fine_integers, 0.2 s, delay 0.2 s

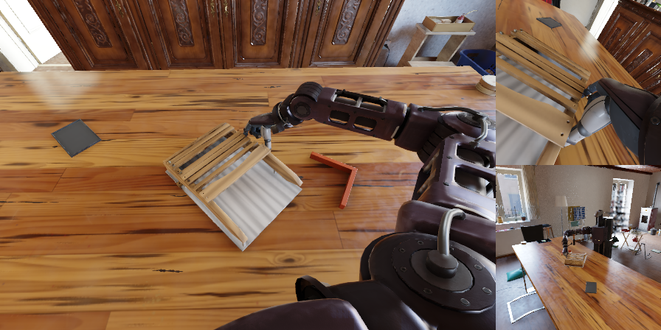R 490 -222 53, -9 22 -97, 93 36 -1, 53, tips 11 -6 104, 12 84 105, 5 37 63, -8 34 55, -17 33 50. Base. Head -24 53. Camera 119 -34 511, 55 -24 -80, -41 -91 0
48951,-22220,5344,-16629,-24169,-1855,5340,1113,-563,10444,1209,8404,10460,514,3670,6271,-798,3396,5534,-1743,3251,5007,0,0,0,-4190,9263

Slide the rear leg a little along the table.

48685,-21554,5290,-16628,-24139,-1885,5258,1691,-507,10487,1326,8436,10459,512,3673,6281,-807,3408,5501,-1728,3251,4947,-6,-20,-1,-4188,9263
